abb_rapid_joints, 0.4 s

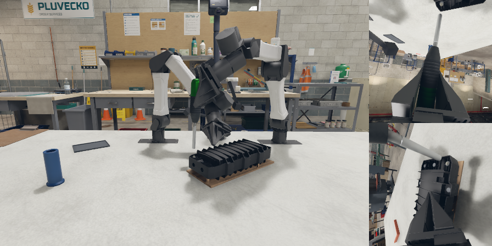R joints 61 1 135 5 128 -89, 353 -62 92, 78 13 -61, -39 -67 -63, 3. L joints 45 25 64 39 60 -23, 392 -124 231, 14 -83 -54, 99 15 2, 35. Camera 1019 -143 312, -97 -3 -22, -3 100 0
T_ROB_R: MoveAbsJ [60.8,1.2,135.0,5.0,128.2,-89.0], vmax, fine, tool0;
T_ROB_R: g_MoveTo 2.9;
T_ROB_L: MoveAbsJ [44.5,25.5,63.9,38.8,60.5,-22.7], vmax, fine, tool0;
T_ROB_L: g_MoveTo 35.2;

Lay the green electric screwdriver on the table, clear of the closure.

T_ROB_R: g_MoveTo 3.3;
T_ROB_L: g_MoveTo 24.9;
